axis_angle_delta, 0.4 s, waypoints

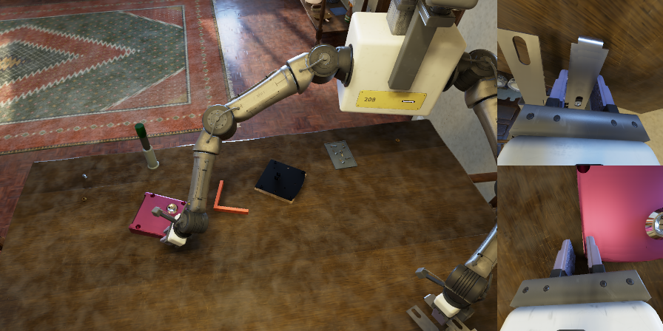R 468 -717 35, -4 -64 -77, -100 6 0, 22. L 650 158 62, 14 9 -99, -54 84 0, 39. Base. Camera 986 -371 1095, -63 -7 -77, -10 100 -1

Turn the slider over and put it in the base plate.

right position: 0.7 4.2 -0.4; rotation: 0.12 -0.04 0.99 9.2; gripper: 2.2
left position: 0.1 0.2 0.1; rotation: 0.07 -1.00 0.00 0.3; gripper: 2.8
base: 0.0 0.0 0.0
